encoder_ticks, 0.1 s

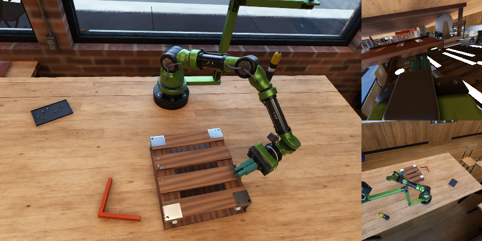R joints -55 68 -21 65 -87 111 -86, 472 179 96, 36 -92 -17, 93 36 0, 6. Camera 837 -120 778, -66 14 -74, 12 99 8
1420,2823,1809,2784,1054,3307,1064,6

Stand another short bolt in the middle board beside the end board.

1421,2826,1811,2783,1054,3306,1067,0
